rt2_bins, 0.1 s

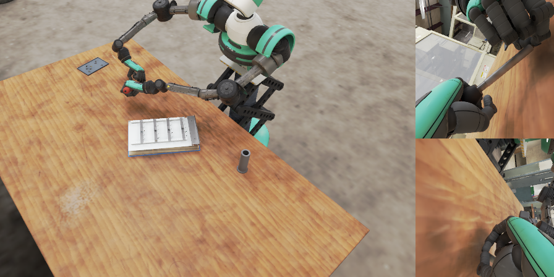R 514 -301 7, 40 39 -83, -69 72 1, 0, tips 17 40 106, 19 52 108, 6 45 63, -10 43 56, -22 42 51. L 632 -236 31, 64 -25 -73, -21 86 -47, 0, tips 35 -63 103, 20 -37 68, 6 -36 69, -9 -32 64, -22 -30 62. Base. Camera 1183 938 1115, -48 -48 -74, -75 66 6

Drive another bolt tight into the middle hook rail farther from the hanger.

0 128 128 128 128 128 128 255 128 128 128 128 128 128 128 128 129 128 127 129 128 127 129 130 129 129 128 128 128 255 128 128 128 128 128 128 128 128 128 128 128 128 128 128 128 128 128 128
